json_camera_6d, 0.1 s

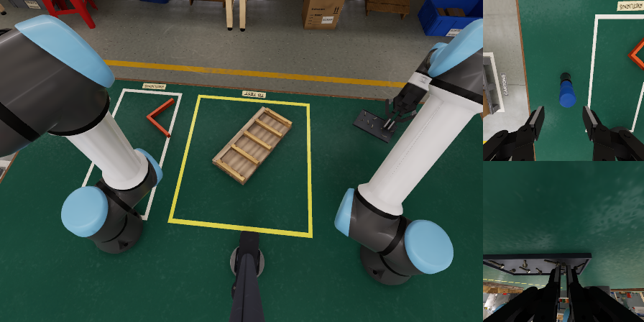R 574 -148 1003, -43 81 41, 78 56 -30, 8. L -657 -237 772, 0 47 88, 99 9 -4, 58. Camera 845, 0 -47 -88
{"right": {"position": [0.574, -0.148, 1.003], "rotation": [0.465, -0.190, 0.865, 0.776, 0.557, -0.296], "gripper": 0.008}, "left": {"position": [-0.657, -0.237, 0.772], "rotation": [0.104, -0.879, 0.466, 0.995, 0.094, -0.044], "gripper": 0.058}}

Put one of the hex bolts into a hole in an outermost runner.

{"right": {"position": [0.574, -0.148, 1.004], "rotation": [0.465, -0.190, 0.864, 0.776, 0.557, -0.296], "gripper": 0.000}, "left": {"position": [-0.657, -0.237, 0.772], "rotation": [0.104, -0.879, 0.465, 0.995, 0.094, -0.045], "gripper": 0.058}}
